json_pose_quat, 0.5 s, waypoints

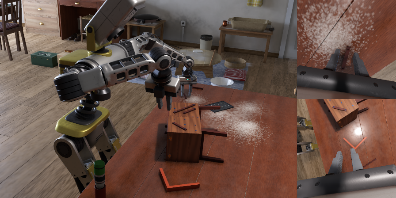R 410 -196 350, 0 34 -94, 100 -1 0, 23. L 256 664 25, 0 0 -100, -87 -49 0, 36. Base. Camera 767 -1263 885, -33 85 -41, 93 38 2
{"right": {"position": [0.410, -0.196, 0.350], "rotation": [0.122, -0.698, -0.695, -0.123], "gripper": 0.023}, "left": {"position": [0.256, 0.664, 0.025], "rotation": [0.001, -0.863, 0.506, -0.002], "gripper": 0.036}, "base": [0.000, 0.000, 0.000]}

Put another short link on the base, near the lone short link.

{"right": {"position": [0.410, -0.195, 0.350]}, "left": {"position": [0.254, 0.663, 0.015], "rotation": [-0.001, -0.862, 0.508, 0.002]}}
